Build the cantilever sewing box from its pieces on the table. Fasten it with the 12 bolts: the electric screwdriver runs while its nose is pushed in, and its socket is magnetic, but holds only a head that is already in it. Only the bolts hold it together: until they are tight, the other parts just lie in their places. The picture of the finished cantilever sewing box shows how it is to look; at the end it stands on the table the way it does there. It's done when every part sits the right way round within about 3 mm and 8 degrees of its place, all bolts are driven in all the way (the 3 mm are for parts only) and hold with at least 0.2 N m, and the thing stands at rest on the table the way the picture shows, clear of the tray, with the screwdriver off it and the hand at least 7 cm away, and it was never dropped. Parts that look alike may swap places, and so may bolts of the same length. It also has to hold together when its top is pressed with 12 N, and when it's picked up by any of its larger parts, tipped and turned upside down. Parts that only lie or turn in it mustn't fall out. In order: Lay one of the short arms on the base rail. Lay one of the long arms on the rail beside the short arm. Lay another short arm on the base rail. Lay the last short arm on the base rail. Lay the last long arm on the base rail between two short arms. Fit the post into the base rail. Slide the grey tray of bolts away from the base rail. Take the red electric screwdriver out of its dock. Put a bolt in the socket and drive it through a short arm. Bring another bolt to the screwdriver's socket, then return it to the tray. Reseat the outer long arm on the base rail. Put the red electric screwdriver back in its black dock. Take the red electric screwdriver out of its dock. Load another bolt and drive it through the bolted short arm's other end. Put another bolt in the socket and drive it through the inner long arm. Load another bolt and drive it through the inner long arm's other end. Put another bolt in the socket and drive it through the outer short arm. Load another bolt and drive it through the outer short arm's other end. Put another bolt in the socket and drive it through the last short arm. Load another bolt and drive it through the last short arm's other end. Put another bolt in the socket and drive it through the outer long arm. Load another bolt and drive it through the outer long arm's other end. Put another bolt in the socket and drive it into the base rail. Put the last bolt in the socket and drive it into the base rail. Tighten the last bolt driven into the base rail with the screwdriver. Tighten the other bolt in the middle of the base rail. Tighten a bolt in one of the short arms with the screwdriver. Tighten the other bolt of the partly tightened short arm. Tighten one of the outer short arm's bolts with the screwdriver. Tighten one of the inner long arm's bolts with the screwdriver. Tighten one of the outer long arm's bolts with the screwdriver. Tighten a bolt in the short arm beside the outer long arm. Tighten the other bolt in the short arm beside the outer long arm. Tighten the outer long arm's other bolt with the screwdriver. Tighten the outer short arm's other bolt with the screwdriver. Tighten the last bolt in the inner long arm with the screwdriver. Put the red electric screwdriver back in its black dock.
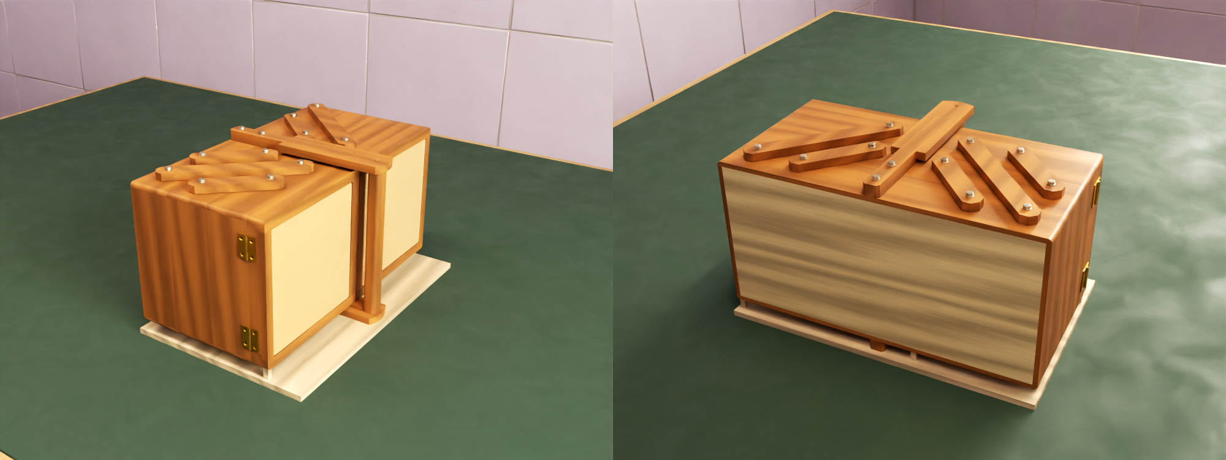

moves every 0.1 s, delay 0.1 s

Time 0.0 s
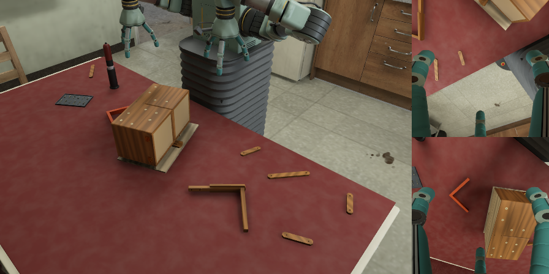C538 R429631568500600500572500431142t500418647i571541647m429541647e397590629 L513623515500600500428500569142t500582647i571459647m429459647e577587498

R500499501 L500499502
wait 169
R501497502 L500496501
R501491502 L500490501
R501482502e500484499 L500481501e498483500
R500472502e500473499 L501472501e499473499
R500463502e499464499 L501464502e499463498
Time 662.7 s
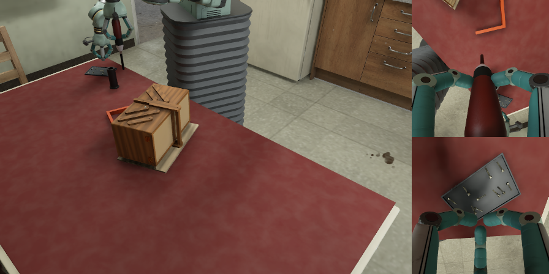C538 R361691671489599503471494596012t500486633i512507632m488507633e384610735 L408631589500600498428499431027t500525632i517491631m483491631e458571541

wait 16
Li481509484
hold
hold
hold
hold
R498503500500501500500
R493511500500502500500
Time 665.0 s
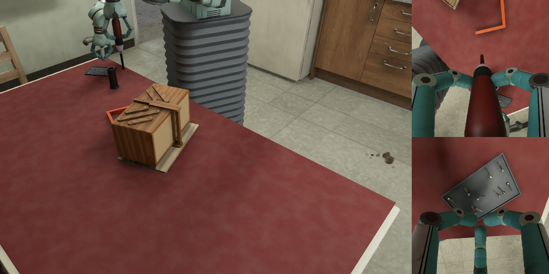C538 R361691671489599503471494596012t500486633i512507632m488507633e384610735 L408631589500600498427499431027t500525632i517490631m483491631e458571541

R487522499500504500500
R481533499500505501500
R480536498499505501500
R485533498
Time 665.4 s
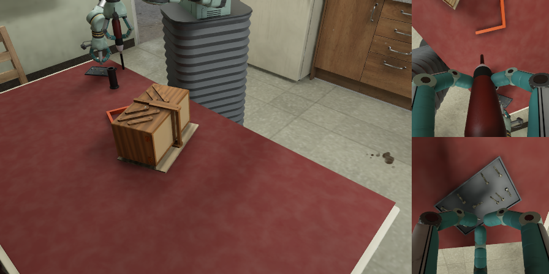C538 R357698671490599503474494597012t500486633i512507632m488507633e384613733 L409631589500600498427499431027t500525632i517490631m483491631e458571541

R492527499
R498521499
R501516500500501500500
R501512500
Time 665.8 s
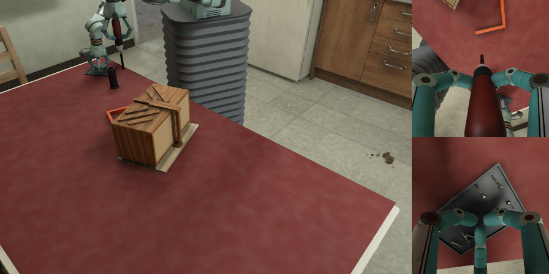C538 R354707670490599503477495597012t500486633i512507632m488507633e385620729 L408631589500600498427499431027t500525632i517490631m483491631e458571541

R501508501t500501499i498499499m502499498
R501505500t500503498i496498497m505497497
Rt500505497i493496495m507496496
R501503501
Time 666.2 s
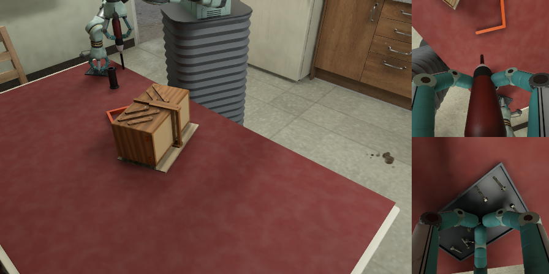C538 R353709670490599503477495597004t500490630i509505630m492505630e385622728 L409631589500600498428499431027t500525632i517490631m483491631e458571541

hold
Rt500500501i499500500m501499500
Rt500500502i499500501 Li482510484
R501502501
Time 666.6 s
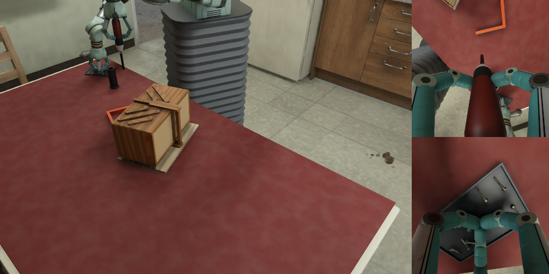C538 R353709670490599503477495597001t500491629i508504629m493504629e385622728 L409631589500600498427499431027t500525632i517490631m483491631e458571541

hold
R500503501t500500501m501499500
Ri498499499
hold
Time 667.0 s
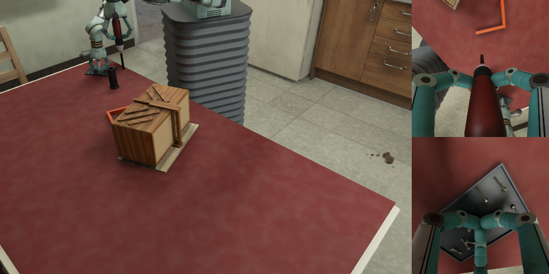C538 R353709670490599503477495597001t500491629i508504630m493504629e385622728 L409631589500600498427499431027t500525632i517491631m483491631e458571541

hold
R500502501
R500499502t500500501
R501495502
R501490502
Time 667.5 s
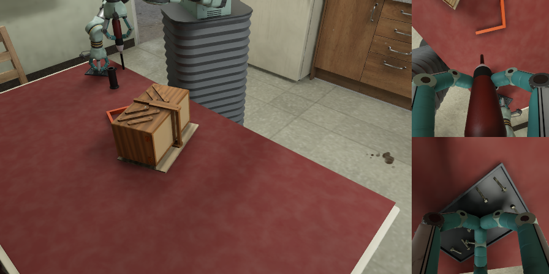C538 R353709670490599503477495597001t500491629i507504630m493504629e385622728 L409631589500600498427499431027t500525632i517491631m483491631e458571541

R501485502t500501501m502499500
R501479501
R501477501t500501500
R501480501t500502500i498499499m502498499
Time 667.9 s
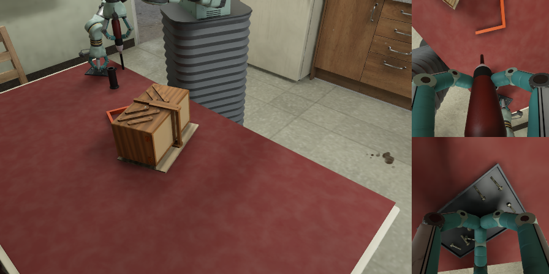C538 R353707671490599503477495597001t500492631i507504631m493504631e385620729 L408631589501600498427499431027t500525632i517491631m483491631e458571541

Ri497499499
R501493500
Rt500502499m503498498
Ri497498498
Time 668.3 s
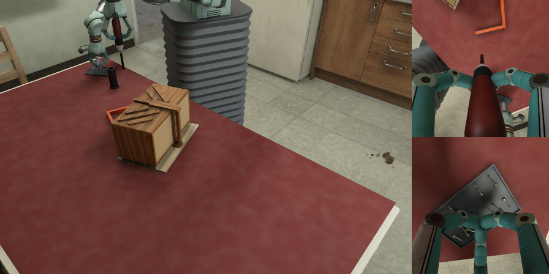C538 R353702671490599503477495597000t500492631i507504631m493504631e384617730 L409631589500600498428499431027t500525632i517491631m483491631e458571541

hold
hold
hold
Rm503498499 Lm518510486
hold
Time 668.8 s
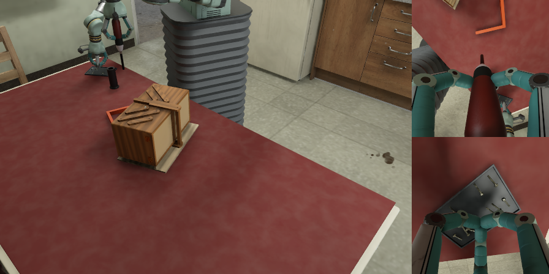C538 R353702671490599503477495597000t500492631i507504631m493505631e384617730 L409631589500600498427499431027t500525632i517491631m483491631e458571541

hold
Rt500503498
hold
hold
hold
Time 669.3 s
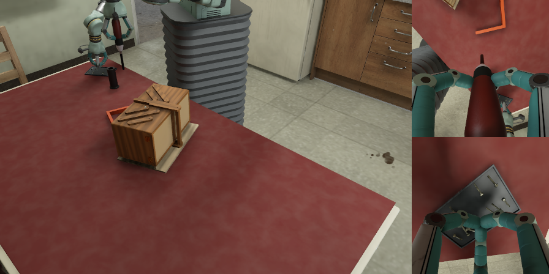C538 R353702671490599503477495597000t500492631i507504632m494504631e384617730 L408631589500600498427499431027t500525632i517491631m483491631e458571541

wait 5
R501498501
R501492500m502498499 L502496502500503500500
R503484499 L502495503500506500500
R509476489498501495500 L502492505500511500500
R518472478495502490500i496498498 L503491506500515500500
R528472464492503484500 L503494507500516500500
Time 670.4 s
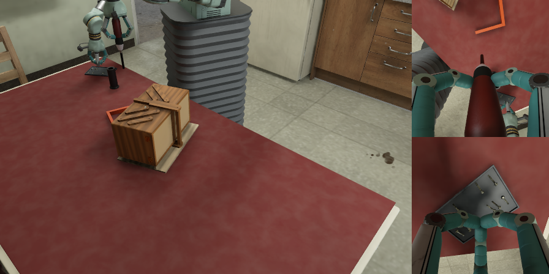C538 R354698669491600502478496597000t500492631i507504632m494504631e384615730 L409630590500600498423499436027t500525632i517491631m483491631e458570541

R534473454490503480500t500504497 L503499506500515500500
R538474449489504477500e499508474 L502504504
R540473447488505476500 L502506502500506500500
R542474448487506475500 L501505500
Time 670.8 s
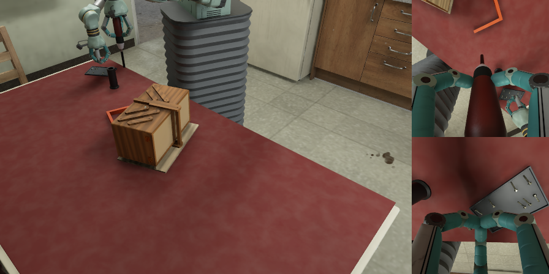C538 R364690656511599492482510598000t500492631i507504632m494504632e383614725 L409630591500600498415499448027t500525632i517491631m483491631e458569542

R541474448487506476500m502497499
R541475449487506476500
R541476449487506476500
R541479448487507476500
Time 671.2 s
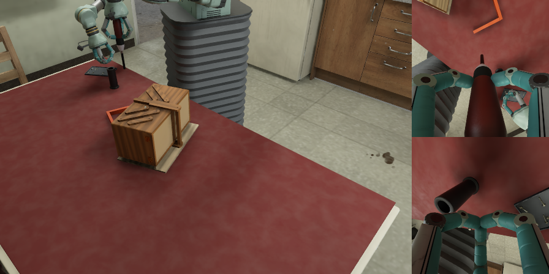C538 R376683640533592478492526596000t500492631i507504632m494504632e383618718 L409632591500600498414499449027t500525632i517491631m483491631e457570542

R540483448486508476500
R538486448486508477500
R537489449486508477500
R534491450487509477500
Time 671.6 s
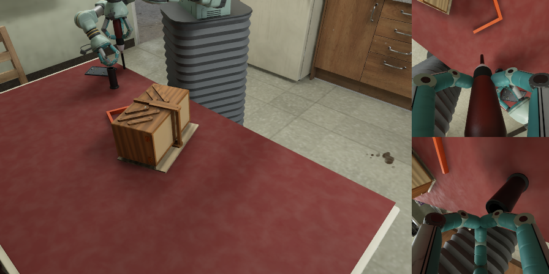C538 R388678623552577463507539592000t500492631i507504632m494504632e385624711 L409632591500600498414499449027t500525632i517491631m483491631e457570541

R532494450487509477500
R531498450487510477500
R531502450487510477500
R530505452488511478500
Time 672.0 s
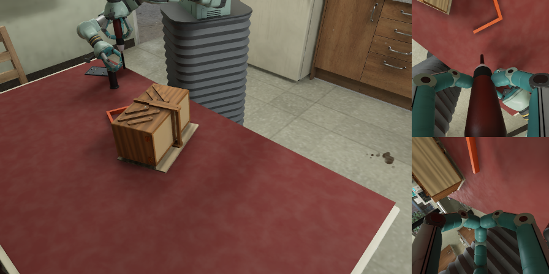C538 R397676607564557448526547584000t500492631i507504632m494504632e390634702 L409632591500600498414499449027t500525632i517491631m483491631e457570541

R529506453488511478500
R525505458489510480500
R521504464491509483500
R515502475494506488500
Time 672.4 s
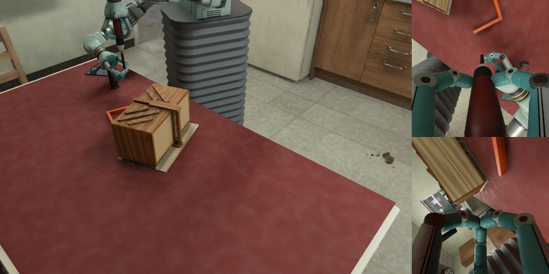C538 R406677591568533435547549574000t500492631i507504632m494504632e400646691 L409632591500600498414499449027t500525632i517491631m483491631e457570541

R509500486496504493500
hold
hold
hold
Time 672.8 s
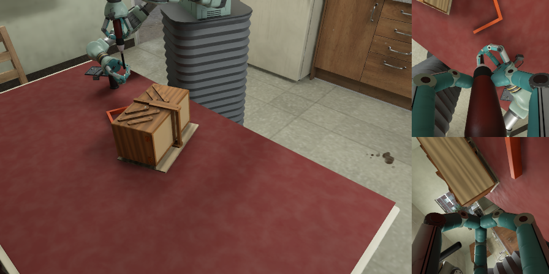C538 R408678587568527431552549570000t500492631i507504632m494504632e402648688 L409632591500600498414499449027t500525632i517491631m483491631e457570541

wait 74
Li482511484
hold
hold
hold
hold
hold
hold
hold
hold
hold
hold
hold
L501499501
L501502499
L501505496
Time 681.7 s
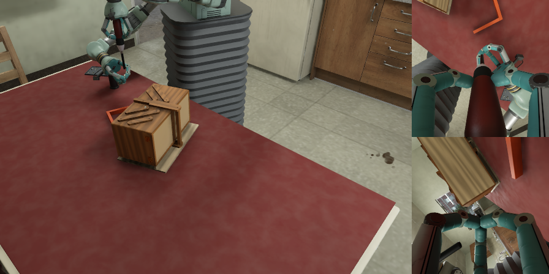C538 R408678587568527431552549570000t500492631i507504632m494504632e402648688 L409632591500600498414499449027t500525632i517491631m483491631e457570541

L501507494
L501508494
L501507495
L501506496
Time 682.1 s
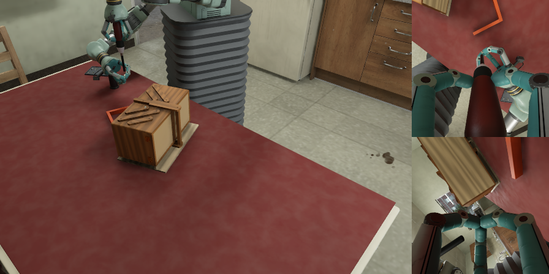C538 R408678587568527431552549570000t500492631i507504632m494504632e402648688 L409634589500600498414499449027t500525632i517491631m483491631e458571540

L501504498
R501498502
hold
hold
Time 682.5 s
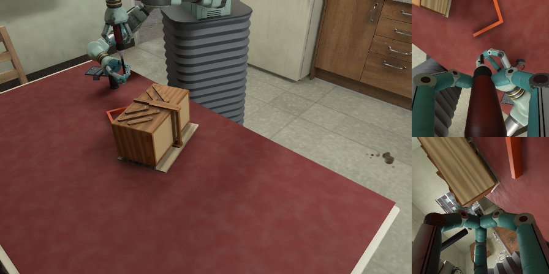C538 R408678587568527431552549570000t500492631i507504632m494504632e402648688 L409636588500600498414499449027t500525632i517491631m483491631e459573540

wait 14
Lm517511486
hold
hold
hold
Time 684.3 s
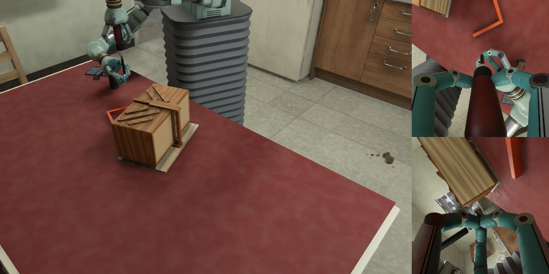C538 R408678587568527431552549570000t500492631i507504632m494504632e402648688 L409636588500600498414499449027t500526632i517491631m483491631e459573540

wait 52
L501498502
L501500502
L500501502
hold
L500500502500494500500
L501500502500483500500
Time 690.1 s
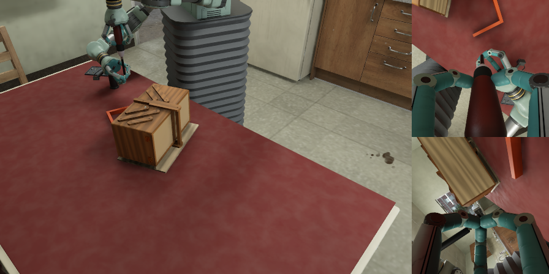C538 R408678587568527431552549570000t500492631i507504632m494504632e402648688 L409637588500600498414499449027t500526632i517491631m483491631e459573540

L501499502500472500500
Rt500503499 L501499502500464500500
L500499503500461500500
L499499503500459500500m517510486
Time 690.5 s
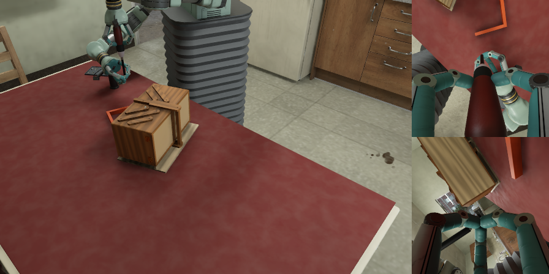C538 R408678587568527431552549570000t500492632i507504632m494504632e402648688 L409638588501600498427499432027t500526632i517491631m483491631e458575540

Ri496498497 L499499502499472500500
L500499502499494500500
Rm503497498 L501499501499516500500
L502498501500531500500
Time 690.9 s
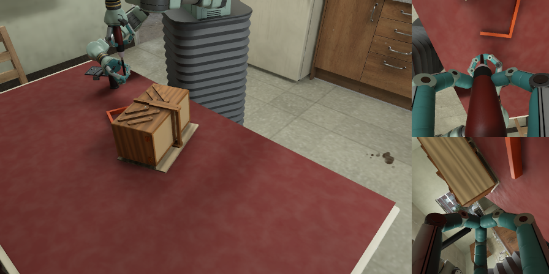C538 R408678587568527431552549570000t500492632i507504632m494504632e402649688 L409638588502600498453499412027t500525632i517491631m483491631e457577540

L502498501500538500500
L502498500500540500500
L501498500500541501500
Rm503496498 L501499500500541501500
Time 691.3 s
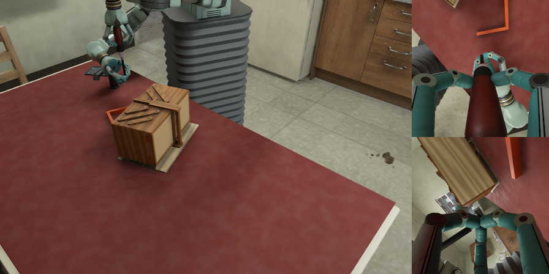C538 R408678587568527431552549570000t500492632i507504632m494504632e402649688 L409638588501600498426499432027t500525632i517491631m483491631e458575540

L501499501500541501500
Rm504497497 L501499501500540500500
L501498500500540500500
L501498500500540500500e502492501
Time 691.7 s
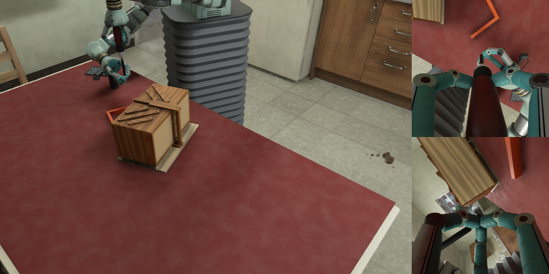C538 R408678587568527431552549570000t500492632i507504633m494504632e402649688 L409638588500600498405499469027t500526632i517491631m483491631e459573540

hold
L501499501500506501500
L501499502500484501500
L500499503500469501500
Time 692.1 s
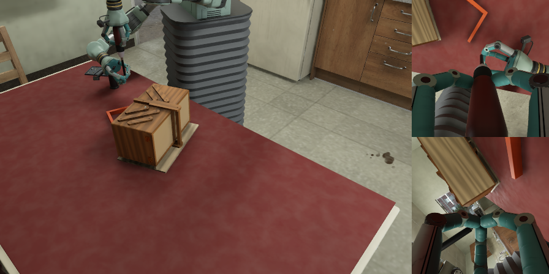C538 R408678587568527431552549570000t500492632i507504633m494504632e402649688 L409638588499600498400499500027t500526632i517491631m483491631e459571540

L500499503500462500500
Rm503497497 L500498504500460500500
L500498503500466500500
L501498503499477500500
